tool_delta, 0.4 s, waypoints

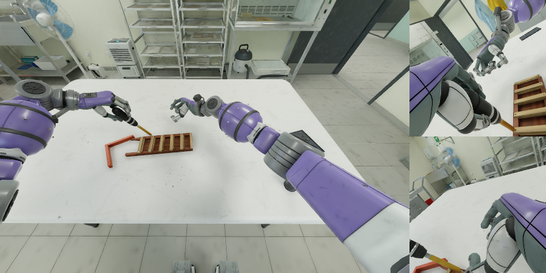R -153 401 468, -85 49 -21, -24 0 97, 29, tips 16 17 107, 16 77 108, 6 43 74, -10 41 66. L -320 362 412, 35 91 20, -80 41 -44, 22, tips 15 -24 125, 23 -62 125, 7 -61 126, -10 -43 56. Base. Head 0 50. Camera 1308, 0 77 64, 100 0 0

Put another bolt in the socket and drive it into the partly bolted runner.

R500500500500500500499t500501500m500500500r500500500 L500500500500500500485t501478494i499508498m498512495r500500500
